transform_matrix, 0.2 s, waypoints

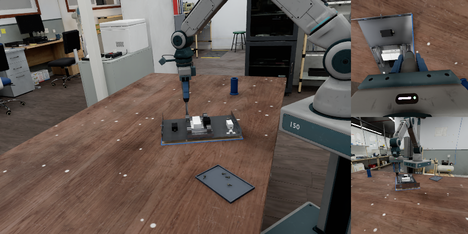R 291 -504 136, 0 0 -100, -51 -86 0, 34. Base. Camera 864 394 497, -45 -80 -40, -85 52 -7
matrix: 0.861 -0.509 -0.003 0.291 -0.509 -0.861 0.003 -0.504 -0.004 -0.001 -1.000 0.136; gripper: 0.034
base: 0.000 0.000 0.000

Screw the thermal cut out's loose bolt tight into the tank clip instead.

matrix: 0.861 -0.509 -0.002 0.291 -0.509 -0.861 0.002 -0.504 -0.003 -0.001 -1.000 0.133; gripper: 0.000
